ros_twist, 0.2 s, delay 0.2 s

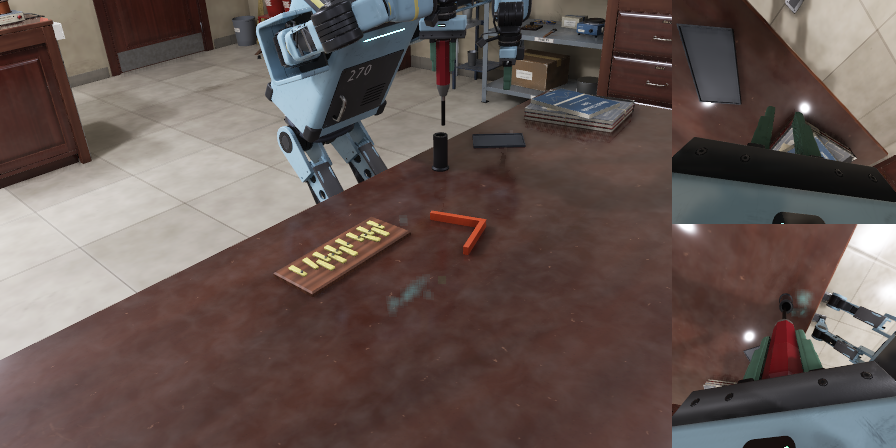R 433 -63 285, 0 0 -100, -85 -53 0, 33. L 379 318 130, 0 0 -100, -49 87 0, 26. Base. Camera 1445 -1334 731, -67 57 -48, 68 73 -8

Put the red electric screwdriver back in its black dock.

right_twist: {linear: {x: -0.001, y: -0.012, z: -0.033}, angular: {x: 0.00, y: 0.00, z: 0.00}}
right_gripper: {position: 0.000}
left_twist: {linear: {x: 0.000, y: 0.000, z: 0.000}, angular: {x: 0.00, y: 0.00, z: 0.00}}
left_gripper: {position: 0.026}
cmd_vel: {linear: {x: 0.000, y: 0.000}, angular: {z: 0.00}}
